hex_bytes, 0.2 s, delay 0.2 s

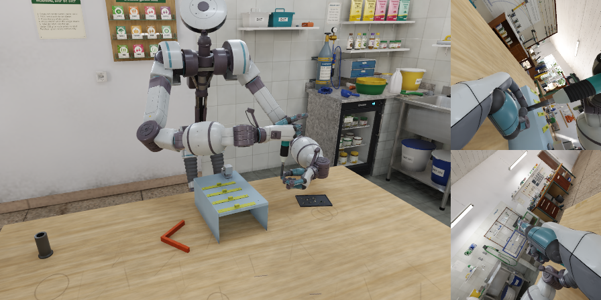R 295 384 1247, 61 4 79, 79 4 -61, 0, tips 86 117 98, 32 55 89, 7 55 89. L 231 601 1180, -100 -6 -6, -5 -18 98, 0, tips 22 -50 132, 28 -65 136, 9 -55 81. Base. Camera 752, 0 37 93, 100 1 0

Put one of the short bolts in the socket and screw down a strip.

8267FB7E9800800800FFF800800800800800800800800800800800800800800800FFF800800800800800800800800800800800800
